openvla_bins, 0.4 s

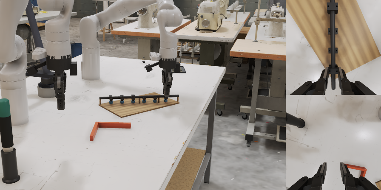R -255 16 1206, -1 95 31, -15 -30 94, 34. L 103 -23 1682, -2 95 32, -12 -32 94, 23. Camera 1326, 1 -95 -31

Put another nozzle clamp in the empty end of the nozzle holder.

128 128 128 128 128 128 102 128 129 128 128 128 128 101
